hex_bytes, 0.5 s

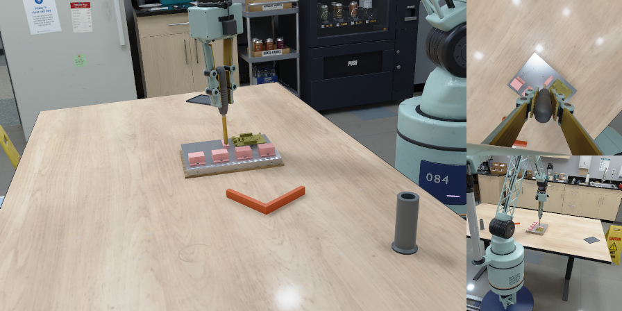R -55 374 1343, 0 100 0, 73 -1 68, 31. Base. Camera 550, -2 38 93, 100 6 0

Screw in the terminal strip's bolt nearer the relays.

803800815800800800FF4800800800
